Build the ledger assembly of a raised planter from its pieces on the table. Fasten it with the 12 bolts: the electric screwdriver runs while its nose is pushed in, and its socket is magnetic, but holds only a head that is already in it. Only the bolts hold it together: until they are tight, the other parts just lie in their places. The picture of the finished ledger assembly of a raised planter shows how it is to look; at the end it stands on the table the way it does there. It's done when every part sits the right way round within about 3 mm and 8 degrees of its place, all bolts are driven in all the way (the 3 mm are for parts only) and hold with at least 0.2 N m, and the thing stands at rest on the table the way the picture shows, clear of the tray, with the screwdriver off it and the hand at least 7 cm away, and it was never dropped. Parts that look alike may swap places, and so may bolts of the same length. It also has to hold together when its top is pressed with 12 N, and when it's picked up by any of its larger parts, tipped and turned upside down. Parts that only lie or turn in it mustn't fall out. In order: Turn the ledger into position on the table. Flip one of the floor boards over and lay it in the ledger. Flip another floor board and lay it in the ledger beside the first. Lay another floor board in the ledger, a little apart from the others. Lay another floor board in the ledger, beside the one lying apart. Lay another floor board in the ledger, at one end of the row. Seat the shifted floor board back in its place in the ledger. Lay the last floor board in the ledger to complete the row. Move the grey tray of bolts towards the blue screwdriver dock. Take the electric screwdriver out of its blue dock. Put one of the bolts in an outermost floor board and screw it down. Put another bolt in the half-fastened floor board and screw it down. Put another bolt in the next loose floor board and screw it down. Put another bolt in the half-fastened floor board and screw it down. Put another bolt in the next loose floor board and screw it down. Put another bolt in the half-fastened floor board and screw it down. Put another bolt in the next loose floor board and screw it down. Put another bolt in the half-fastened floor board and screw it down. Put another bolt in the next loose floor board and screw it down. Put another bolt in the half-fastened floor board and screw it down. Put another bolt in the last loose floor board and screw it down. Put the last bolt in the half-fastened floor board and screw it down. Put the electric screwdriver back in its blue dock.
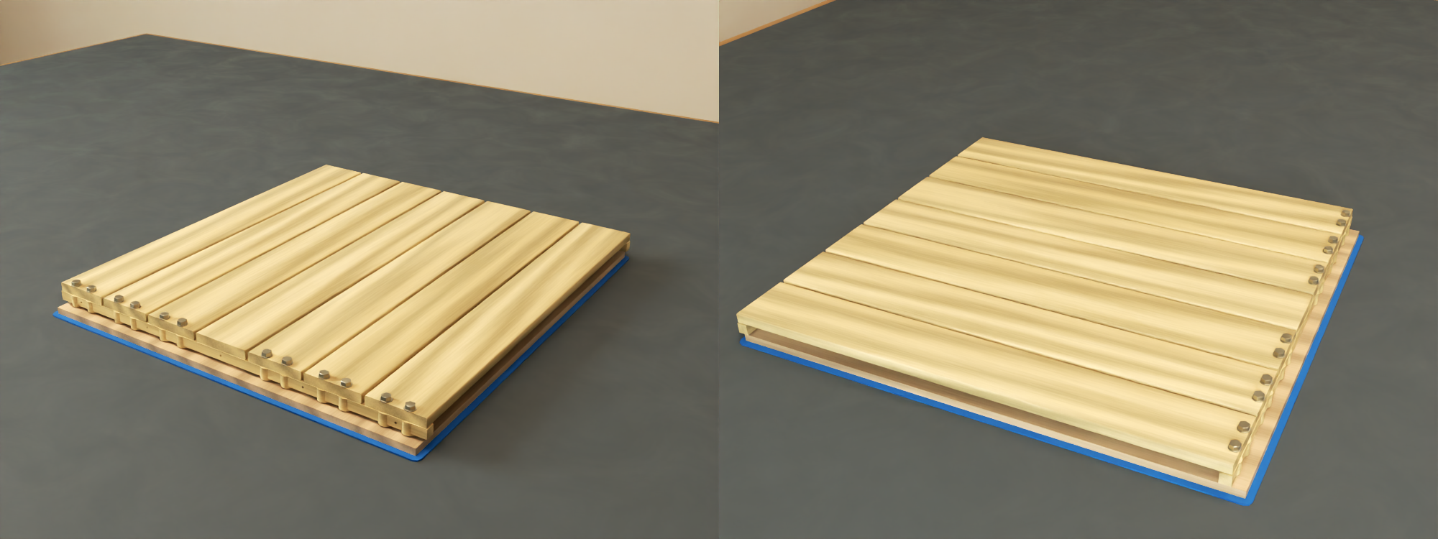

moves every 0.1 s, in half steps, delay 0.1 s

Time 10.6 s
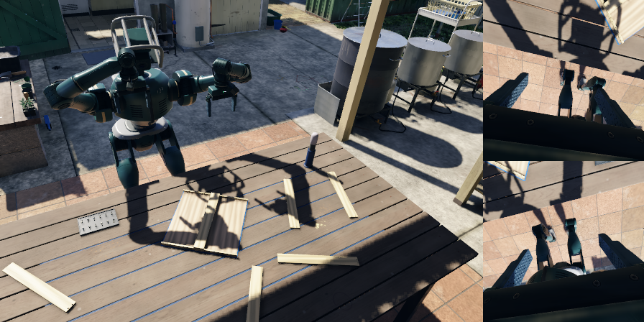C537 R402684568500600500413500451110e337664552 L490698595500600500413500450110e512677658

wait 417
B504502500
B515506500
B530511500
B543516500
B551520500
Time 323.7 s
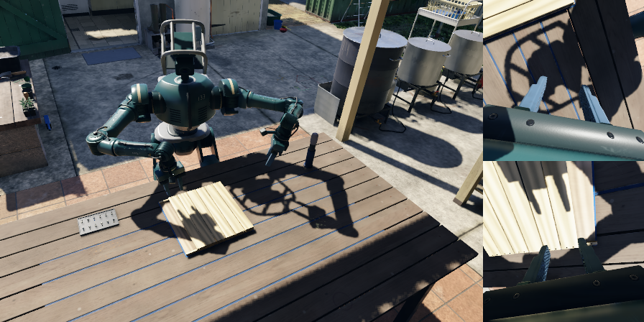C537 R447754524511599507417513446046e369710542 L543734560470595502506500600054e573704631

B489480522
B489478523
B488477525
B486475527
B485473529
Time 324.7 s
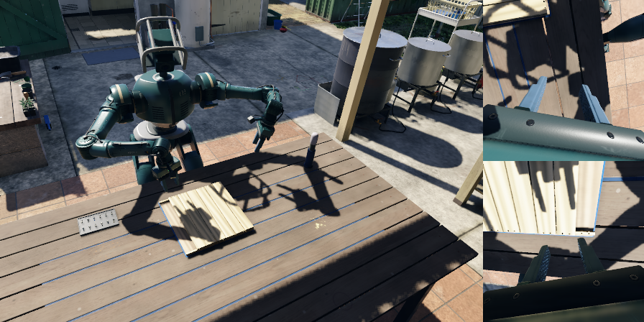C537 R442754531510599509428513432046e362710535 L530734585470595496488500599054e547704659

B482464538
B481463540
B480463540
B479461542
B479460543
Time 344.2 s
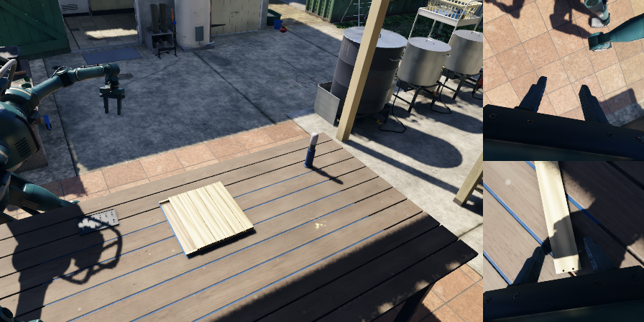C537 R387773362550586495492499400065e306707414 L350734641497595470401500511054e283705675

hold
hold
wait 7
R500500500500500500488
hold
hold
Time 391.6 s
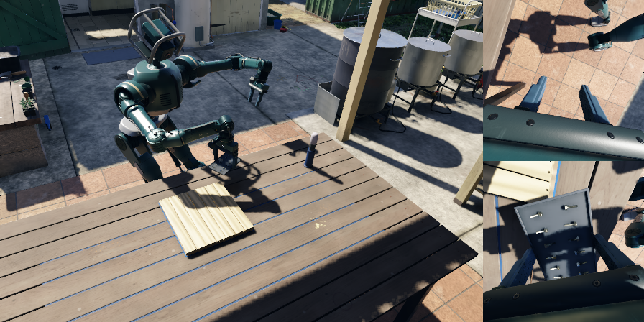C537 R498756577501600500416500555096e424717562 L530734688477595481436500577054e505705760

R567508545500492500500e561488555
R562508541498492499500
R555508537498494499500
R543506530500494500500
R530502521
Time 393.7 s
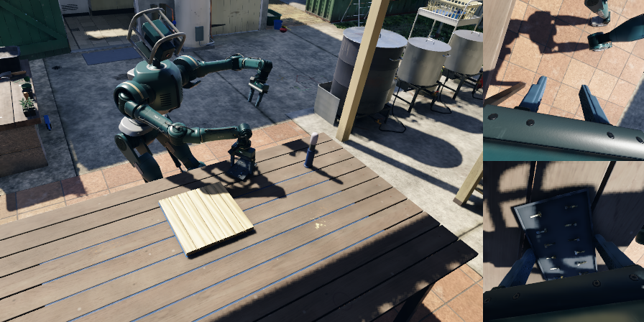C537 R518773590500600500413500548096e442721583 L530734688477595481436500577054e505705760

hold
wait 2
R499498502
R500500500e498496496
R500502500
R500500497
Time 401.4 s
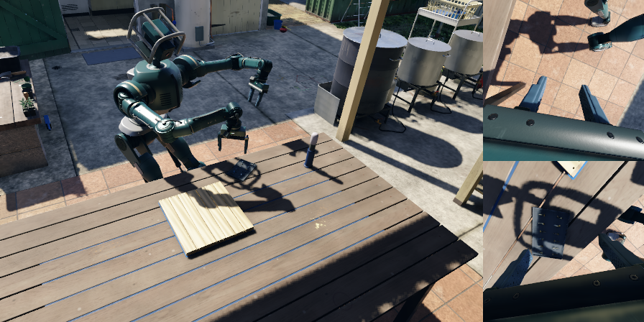C537 R503742585501600500400501506110e433708569 L530734688477595481436500577054e505705760

R444462486500452503500e451452465
R461472493502466501500
R473484495502478501500
hold
R496498499500496500500
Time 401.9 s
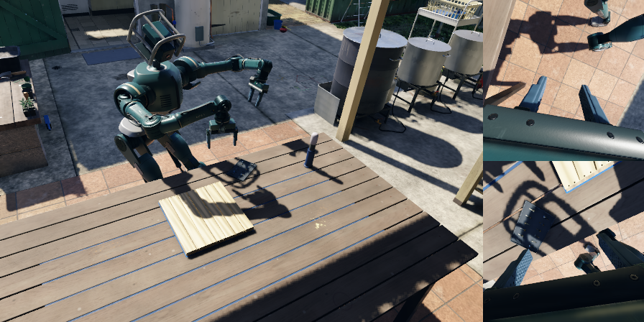C537 R492734583501600500404501473110e422699560 L530734688477595481436500577054e505707759

hold
hold
hold
R500496500 L500496500e499488502
R500488500 L500486500
R500474500e502472501 L500474500e499472502
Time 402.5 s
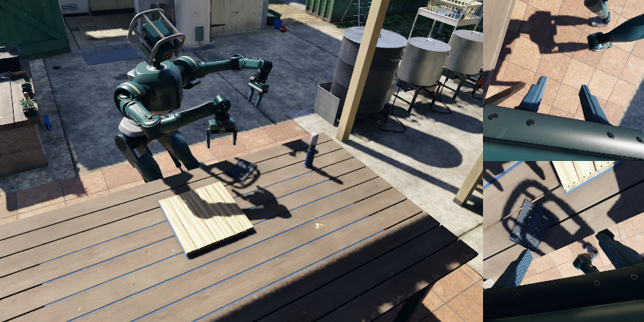C537 R492734583501600500404501472110e422698560 L530733688477595481436500577054e505706759

R500464500e502460501 L500464500e500462500
R502452501e502448501 L500452500e499448502
R500446500e501442498 L500444500e500442500
R500436500e501434498 L500436500e500434500
R500430500e501430498 L500432500e500430500
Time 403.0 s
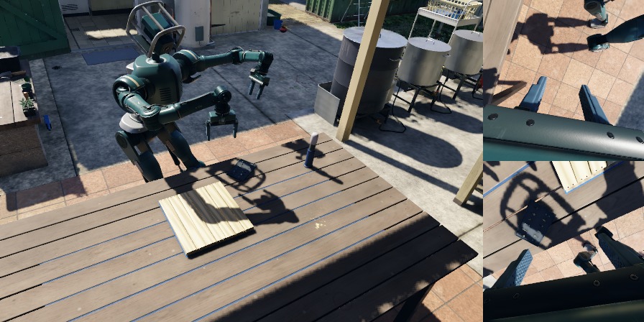C537 R492720583501600500404501472110e422684561 L530720688477595481436500577054e505692760

R500428500e503428497 L500428500e500428500
R500428500e503426497 L500426500e502426501
R500428500e502426494 L500428500e502426501
R500430500e504428493 L500432500e503430503
R500436500e504434490 L500436500e504436501
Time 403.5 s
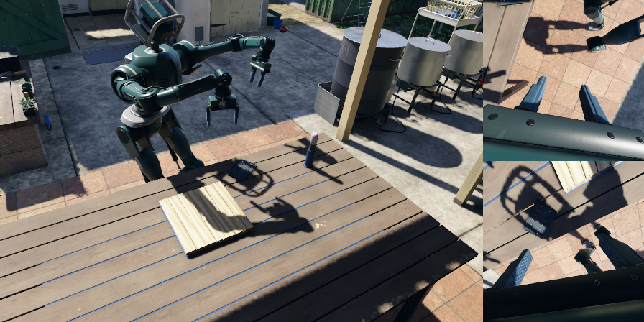C537 R492703583501600500404501472110e421669562 L530703688477595481436500577054e505676759

R500442500e505440488 L500442500e506442502
R500454500e506452487 L500454500e506452502
R500462500e506460487 L501462498e506462502
R500476500e506472487 L500474500e506474502
R501488498e505484488
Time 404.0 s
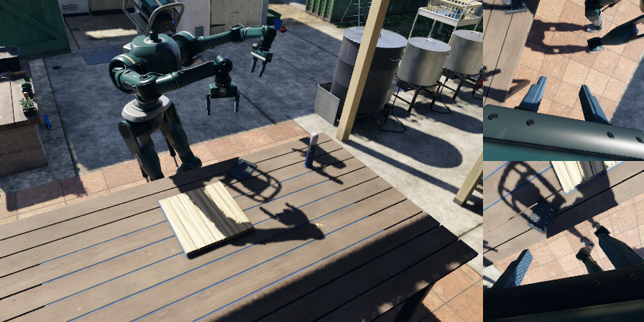C537 R492690583501600500404501472110e421654562 L530689688477595481436500577054e505661759

Le503496503
Re504500493
Le503506500
hold
hold
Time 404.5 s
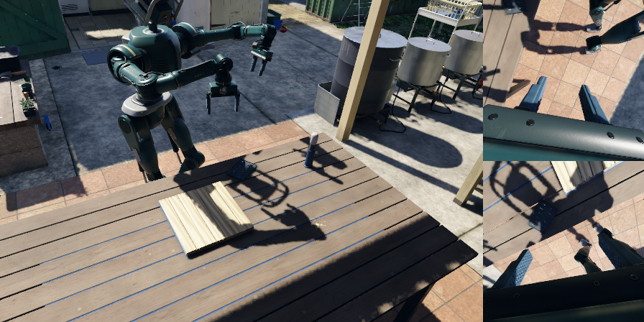C537 R492690583501600500404501472110e422654560 L530689689477595481436500577054e505661760

R500498500 B501501500
B505504500
B512509500
L503500500 B519515499
B525520499
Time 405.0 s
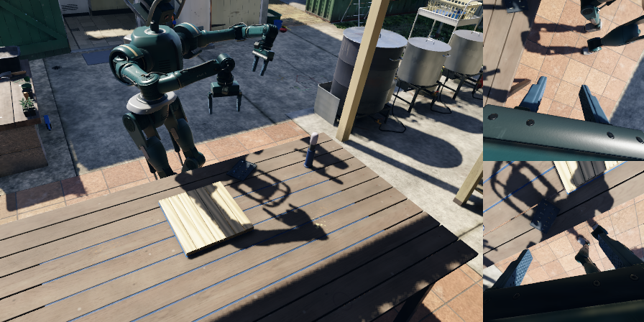C537 R497689583501600500404501472110e427654561 L535689689477595481436500577054e510661760

B531525498
B536529499
B540532498
B544535498
B546537498
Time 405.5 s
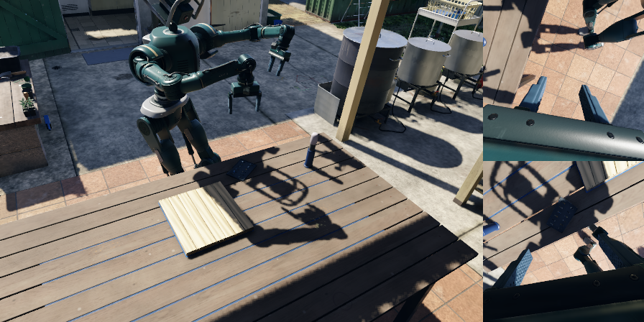C537 R518689586501600500404501473110e445653564 L556689691477595481437500577054e529661762

R500500500 B547538498
B548538498
B548537498
B547537498
B544535498
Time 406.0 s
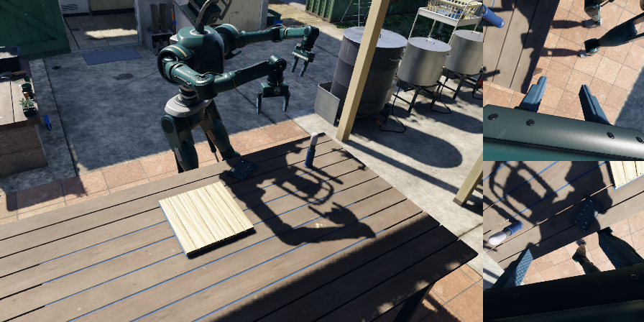C537 R552690589501600500404501474110e481653568 L591689695477595481437500578054e567661766

B541533499
B536529499
B531525499
B526520499
B519515499
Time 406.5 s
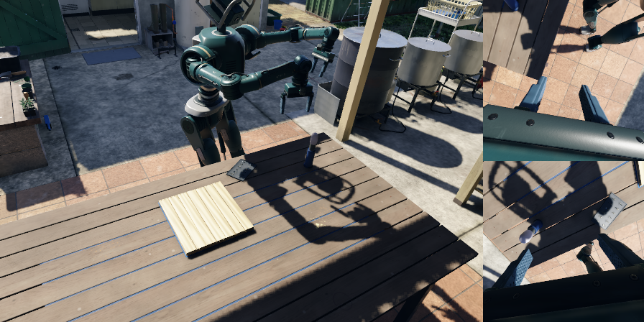C537 R573690592501600500403501474110e501653571 L613689697477595481438500578054e587661768

B513511499
B507506500
hold
hold
hold
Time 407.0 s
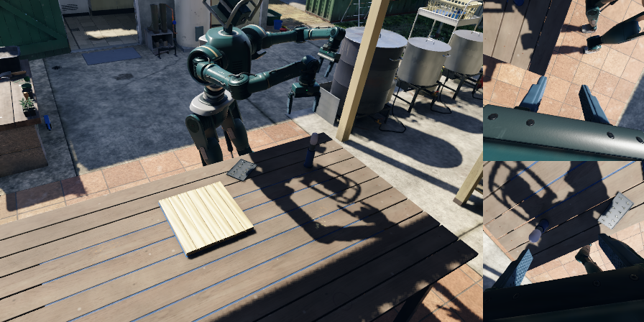C537 R579689593501600500403501474110e508653571 L619689698477595481438500578054e595661769

hold
hold
hold
hold
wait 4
R506504502500494500500
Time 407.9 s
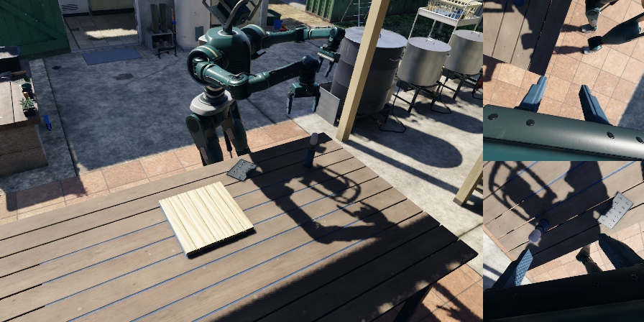C537 R579689592501600500403501474110e508653571 L619689697477595481438500578054e595661769

R515510507500488500489
R529520515500478500500
R543530521500466500481
R554542529500456500500
R563552534500450500488
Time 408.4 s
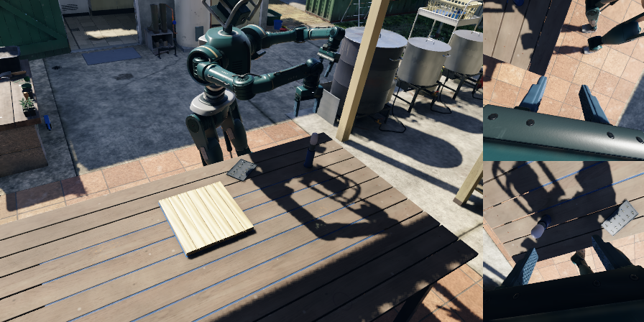C537 R586694596501600500410501456087e513655575 L619689698477595481438500578054e595661769

R566558534498448499500
R563560534498448499497
R557558529498454499500
R546552524500462500500
R534540516500472500500
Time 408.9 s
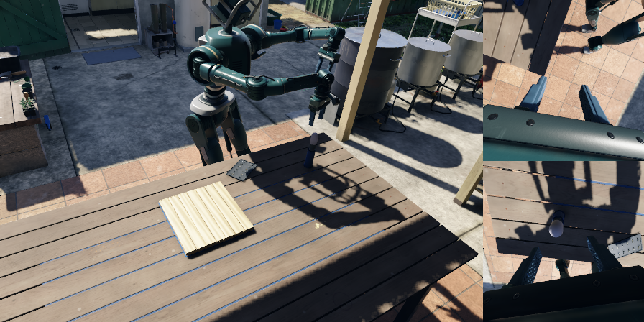C537 R602709604500600500438500422076e527661587 L619689698477595481438500578054e595661769

R522526511498482499500
R512512505498490499500
hold
hold
hold
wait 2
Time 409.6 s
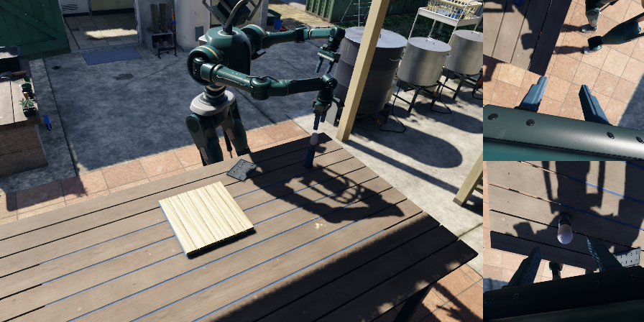C537 R605714607500600499448500415076e531664593 L619689697477595481438500578054e595661769

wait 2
R500502500
R497510500
R494524500
R492542501e492516491
R493556502
R494566500
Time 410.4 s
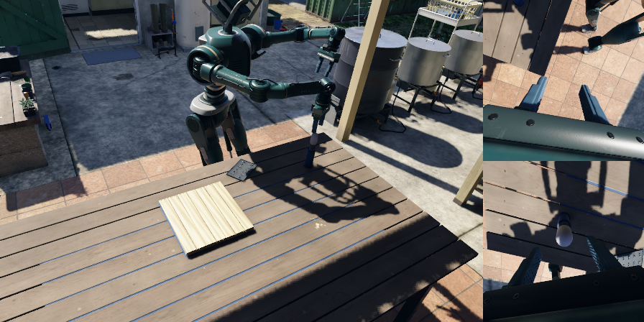C537 R604721607500600499448500415076e530667592 L619689697477595481438500578054e595660769

R496574502
R497574500
R500566500500500500487
R500554500
R502540501501500498478
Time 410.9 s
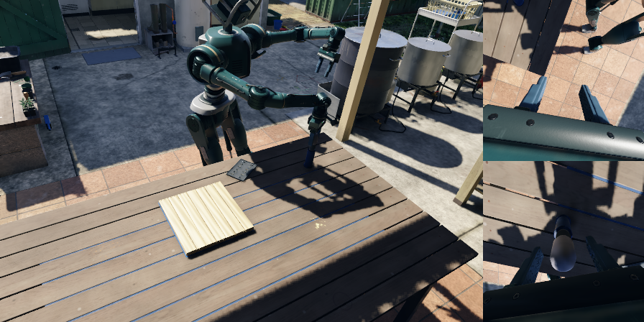C537 R604739607500600500448499415063e530676594 L619689698477595481438500578054e595660769

R500530500
R500522500500500500492
R500516500
R500510500
hold
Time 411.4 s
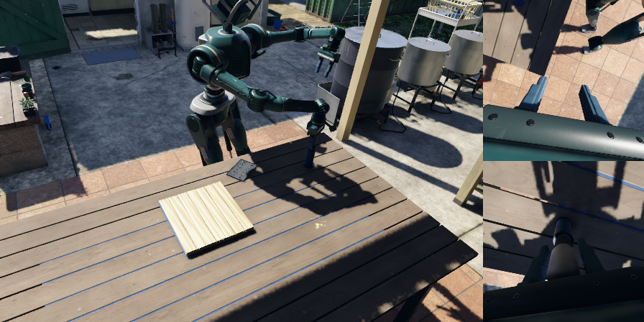C537 R604745607500600500448500415046e530679595 L619689698477595481438500578054e595660769

hold
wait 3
R500502500
R502506501
R502510501
R500510500
